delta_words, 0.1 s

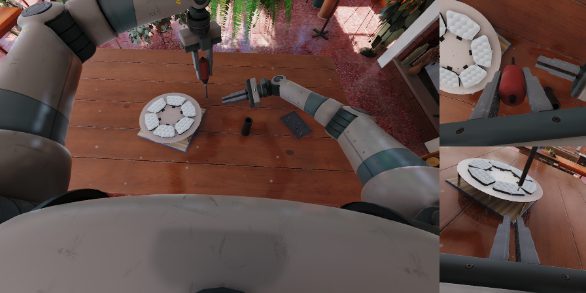R 26 615 548, -94 33 -5, -11 -18 98, 9. L -62 447 538, 0 100 0, 89 0 45, 37. Base. Camera 705, 0 90 43, 100 0 0

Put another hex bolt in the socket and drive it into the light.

R right 66 down 9 near 11 tipaway 15 ccw 7 tipright 13 open 1 L left 46 down 4 near 38 tipaway 0 close 36 B500500500
